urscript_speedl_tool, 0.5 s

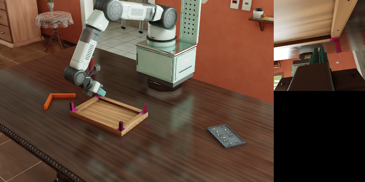R -176 748 1440, 44 69 58, -81 2 59, 6. Camera 815, 0 46 89, 100 0 0

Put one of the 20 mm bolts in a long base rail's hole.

speedl(in_tool([0.024, 0.014, 0.022, 0.00, 0.00, 0.00]), a=5)
rq_move(245)
